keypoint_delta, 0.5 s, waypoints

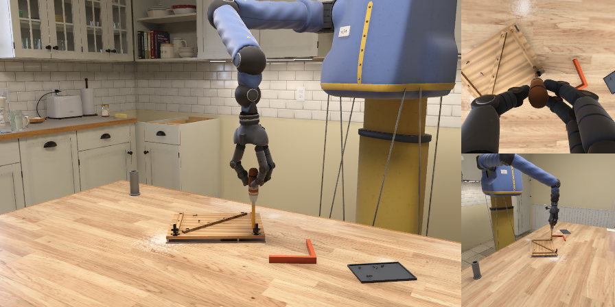R 68 322 1242, 7 100 3, 83 -4 -56, 18, tips 0 -25 175, 15 19 177, -15 12 176. Base. Camera 523, 0 19 98, 100 0 0

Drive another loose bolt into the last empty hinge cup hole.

R497499501513500491488501508t500520492i500479491m500492497 B500500500
